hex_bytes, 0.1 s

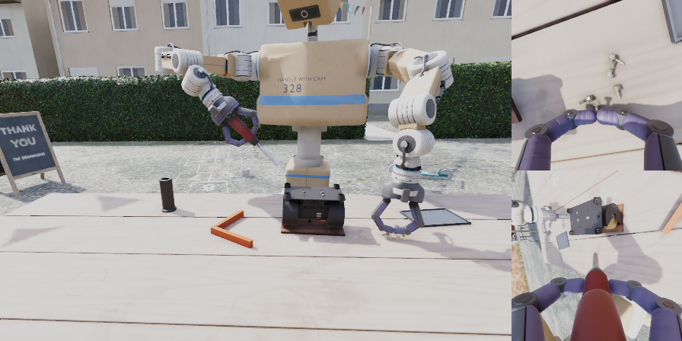R -15 137 799, 68 71 -15, -69 70 17, 23, tips 0 -21 130, 0 19 130. L 340 355 610, -7 100 2, 96 7 -28, 0, tips 0 8 127, 0 -7 128. Base. Camera 366, -1 28 96, 100 2 0

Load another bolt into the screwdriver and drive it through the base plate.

800800800800800800EF28008008008008008007FE7FF7E5800800800FFF800800800800800800800800800
